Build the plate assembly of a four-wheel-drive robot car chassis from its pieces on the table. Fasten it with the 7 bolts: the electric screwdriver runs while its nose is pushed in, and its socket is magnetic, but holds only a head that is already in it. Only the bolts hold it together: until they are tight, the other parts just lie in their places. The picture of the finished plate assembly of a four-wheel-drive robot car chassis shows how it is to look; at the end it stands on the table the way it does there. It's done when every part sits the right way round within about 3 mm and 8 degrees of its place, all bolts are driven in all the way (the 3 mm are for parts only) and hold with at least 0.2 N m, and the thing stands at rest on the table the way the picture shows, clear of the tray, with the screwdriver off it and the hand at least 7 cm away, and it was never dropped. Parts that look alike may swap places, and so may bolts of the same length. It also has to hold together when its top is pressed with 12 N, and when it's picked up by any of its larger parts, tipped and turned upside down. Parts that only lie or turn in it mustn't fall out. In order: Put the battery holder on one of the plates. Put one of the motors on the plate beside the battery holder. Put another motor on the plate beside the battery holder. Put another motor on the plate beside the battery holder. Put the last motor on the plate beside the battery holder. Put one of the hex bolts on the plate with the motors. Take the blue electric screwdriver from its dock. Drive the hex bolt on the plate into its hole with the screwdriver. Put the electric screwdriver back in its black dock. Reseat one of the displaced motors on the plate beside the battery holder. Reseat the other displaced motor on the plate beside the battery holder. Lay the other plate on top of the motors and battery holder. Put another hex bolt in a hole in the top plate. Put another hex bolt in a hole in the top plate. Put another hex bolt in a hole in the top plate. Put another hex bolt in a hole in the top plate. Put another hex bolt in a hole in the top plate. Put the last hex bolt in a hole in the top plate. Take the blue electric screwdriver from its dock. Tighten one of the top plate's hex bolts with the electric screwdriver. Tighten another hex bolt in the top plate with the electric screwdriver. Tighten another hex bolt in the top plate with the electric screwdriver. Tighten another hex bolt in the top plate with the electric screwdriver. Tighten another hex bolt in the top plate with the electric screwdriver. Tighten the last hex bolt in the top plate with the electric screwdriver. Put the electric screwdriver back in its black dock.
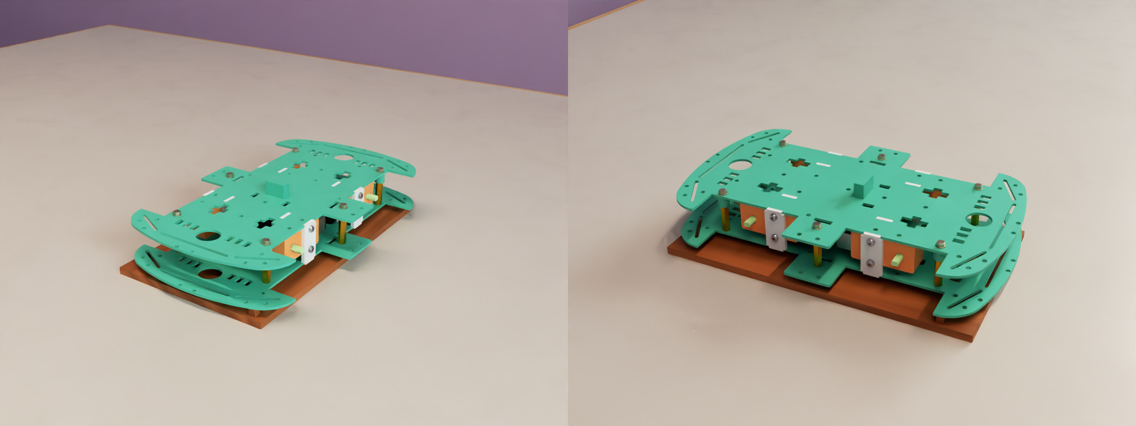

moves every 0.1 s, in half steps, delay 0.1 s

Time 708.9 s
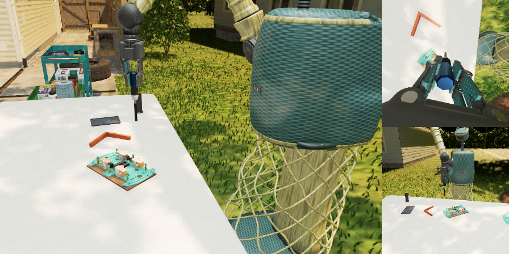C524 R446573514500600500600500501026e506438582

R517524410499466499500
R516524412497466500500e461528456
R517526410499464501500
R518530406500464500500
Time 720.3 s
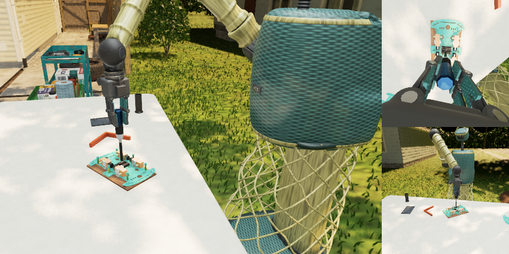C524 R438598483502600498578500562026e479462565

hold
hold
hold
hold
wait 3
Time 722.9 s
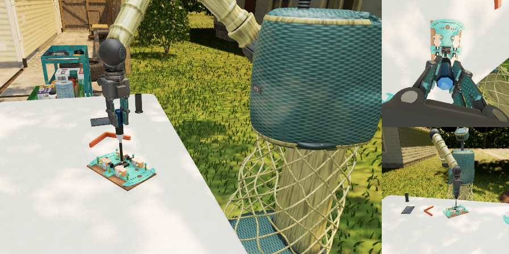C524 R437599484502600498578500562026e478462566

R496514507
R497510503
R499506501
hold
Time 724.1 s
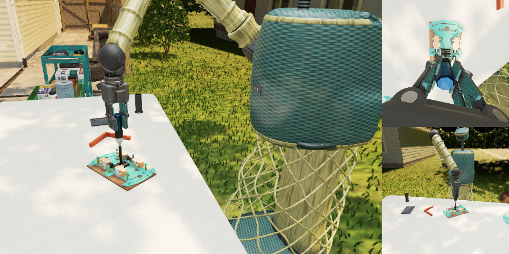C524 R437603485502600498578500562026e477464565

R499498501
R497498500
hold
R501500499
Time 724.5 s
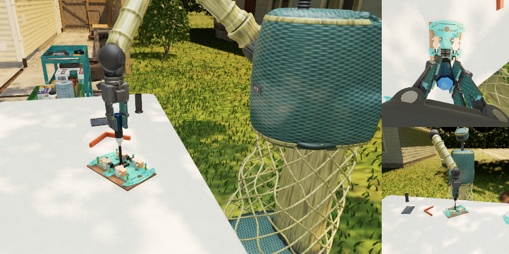C524 R436603485502600498578500562026e477464565

R503502500
hold
R501500501
hold
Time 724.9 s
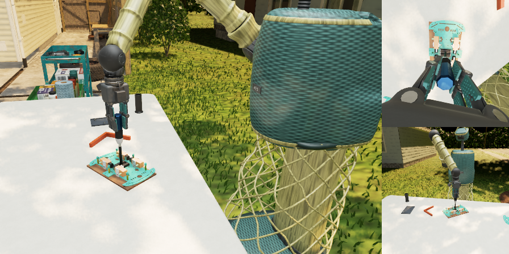C524 R436603485502600498578500562026e477464565

hold
R501498499
hold
hold
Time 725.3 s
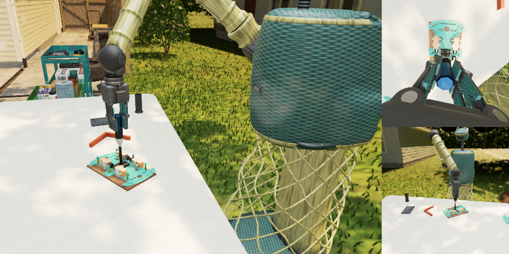C524 R437603485501600498578500562026e477464565

hold
R500496500
R501494499
R501492499
R503494500
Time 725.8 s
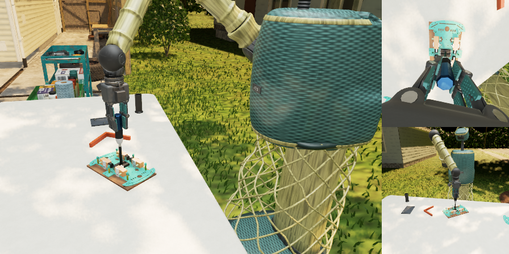C524 R437603485502600498578500562026e477464565

R501498499
hold
R500500497
R501500499
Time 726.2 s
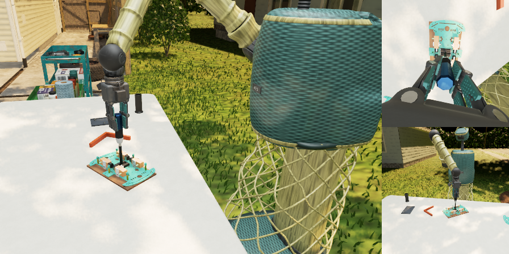C524 R437603485502600498578500562026e477464565

hold
R501500501
hold
R500502503
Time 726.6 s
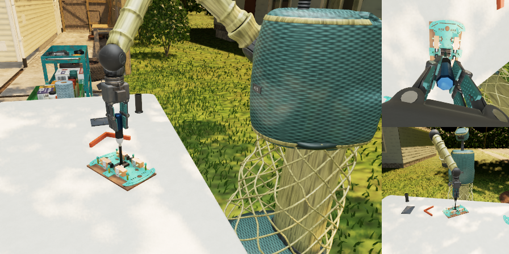C524 R437603485501600498578500562026e477464565

R499502501
hold
R499502499
R501502499
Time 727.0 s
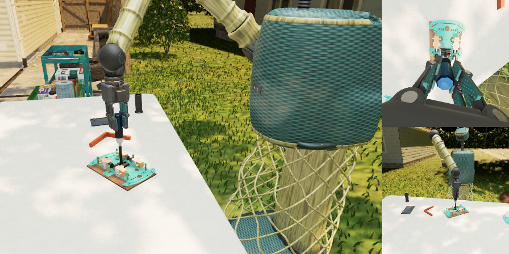C524 R437603485502600498578500562026e477464565

hold
R503504500
hold
R500506500
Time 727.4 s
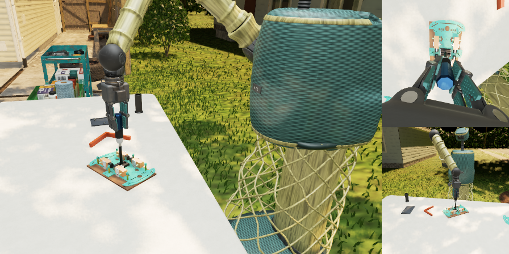C524 R437603485501600498578500562026e477464565

hold
hold
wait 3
R501502501
R501500501
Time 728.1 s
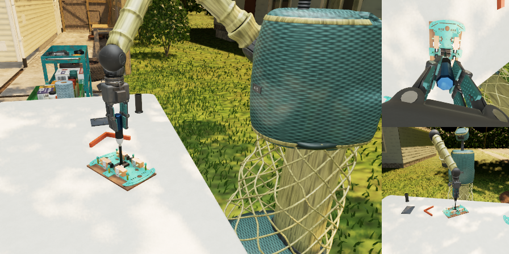C524 R437603485501600498578500562026e477464565

R500498500
R500498500
R499496501
R499498501
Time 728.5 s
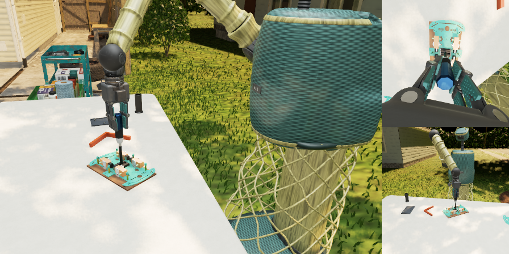C524 R437603485502600498578500562026e477464565

hold
R501500499
R501500499
R501500501
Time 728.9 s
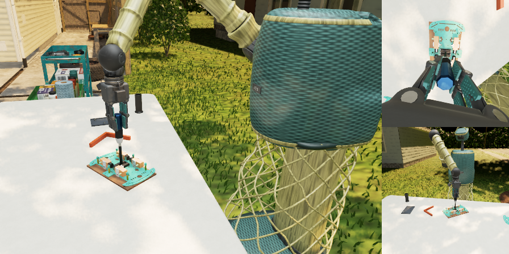C524 R437603485501600498578500562026e477464565

hold
R500498503
hold
R500498500
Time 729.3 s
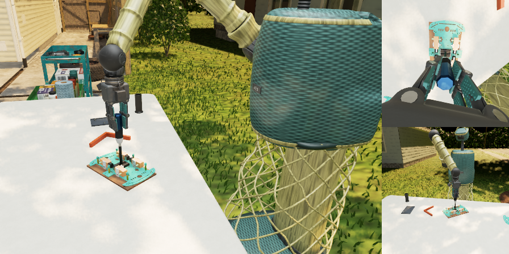C524 R436603486502600498578500562026e477464565

hold
R500498497
R503498497
R503500500
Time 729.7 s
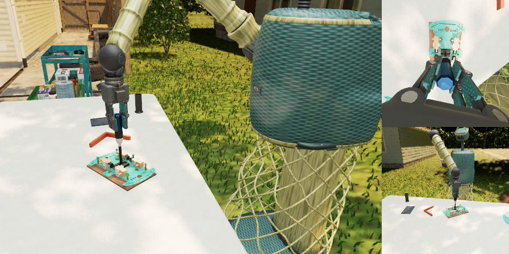C524 R436603485502600498578500562026e477464565

hold
R501500501
hold
hold
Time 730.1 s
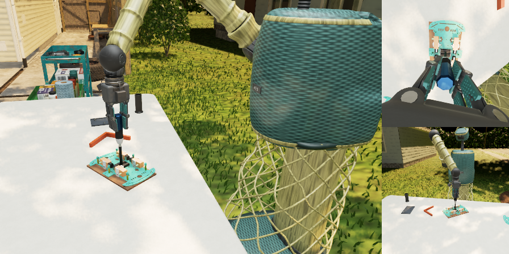C524 R437604485501600498578500562026e477464565

hold
hold
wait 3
R501496499
R500494497
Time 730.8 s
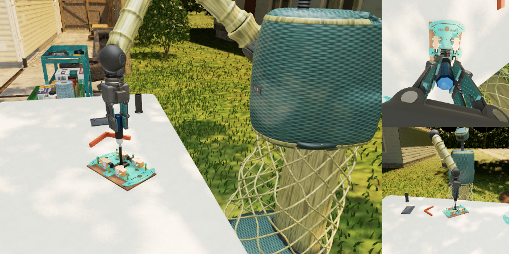C524 R437604485501600498578500562026e477464565

R500492497
R500492497
R501496499
R500500500
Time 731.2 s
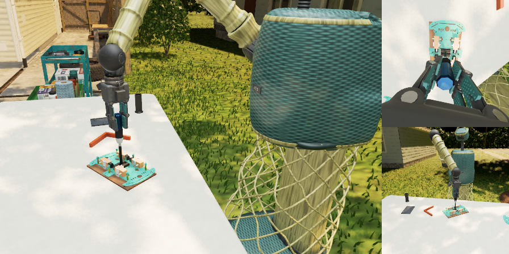C524 R437602485502600498578500562026e477464565

hold
R500500500
hold
hold
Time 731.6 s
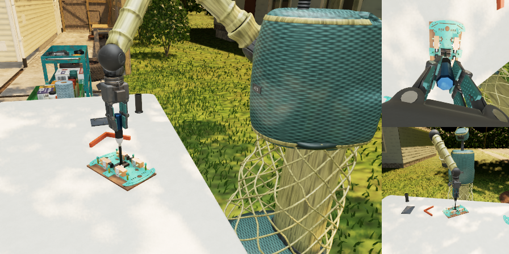C524 R437603485502600498578500562026e477464565

R499500501
hold
R500500500
R503500497
R504498498
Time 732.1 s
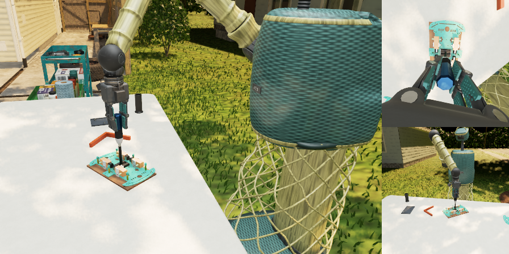C524 R436603485502600498578500562026e477464565

hold
R501500501
R499500501
R497500500
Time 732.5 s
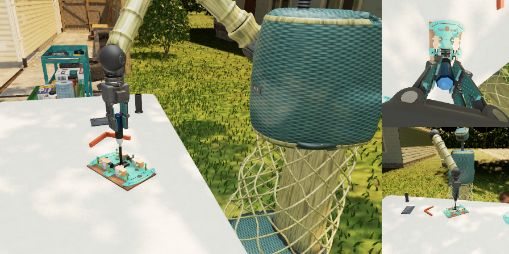C524 R437603485501600498578500562026e477464565

R499500499
hold
hold
hold
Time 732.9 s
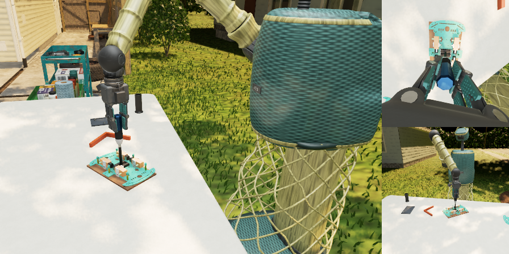C524 R436604485502600498578500562026e476464564

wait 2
R500500500
R500504500
R501506499
R501508499
R501510499
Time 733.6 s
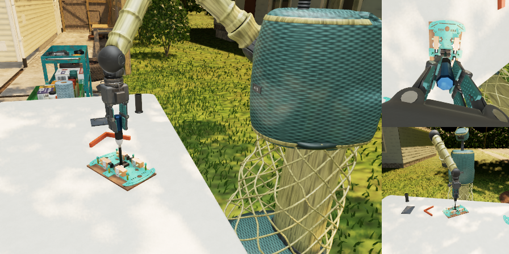C524 R436604485502600499578500562026e476465564

hold
R500506500
R500506500
R500508500
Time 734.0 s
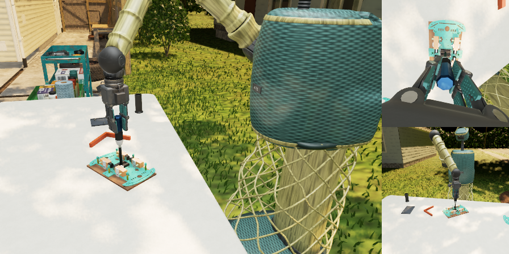C524 R436605485502600499578500562026e476465564

hold
hold
R500508500
R501508501
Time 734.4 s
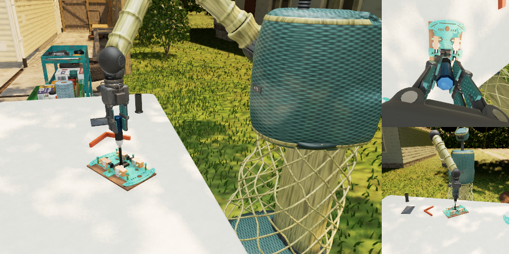C524 R436605485502600499578500562026e476465564

hold
hold
R501508499
hold
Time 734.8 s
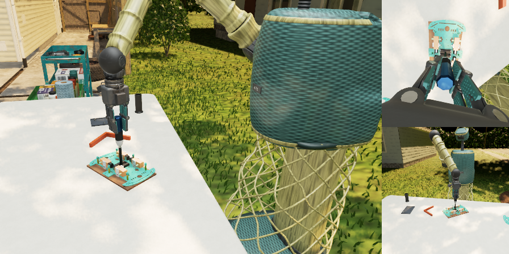C524 R436605485501600498578500562026e476465564

R500508500
hold
R501508501
hold
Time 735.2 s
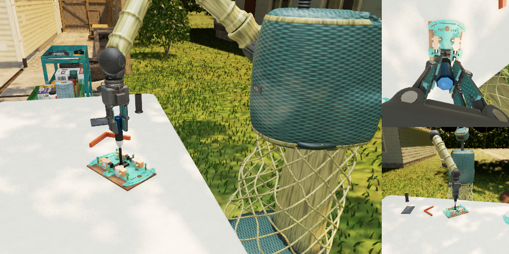C524 R436605485502600498578500562026e476465564

hold
R501508501
hold
hold
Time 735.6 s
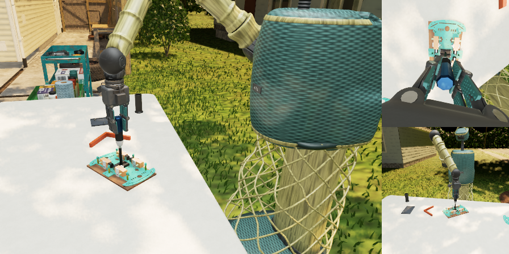C524 R436606485501600498578500562026e476465564

hold
R500508500
hold
R501508501
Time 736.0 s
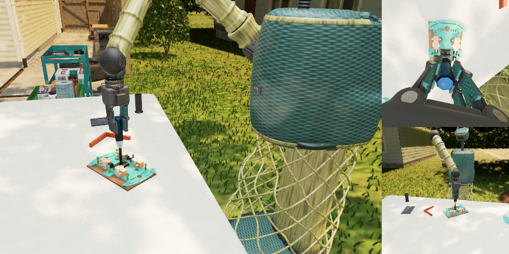C524 R436606485502600498578500562026e476465564

hold
hold
hold
hold
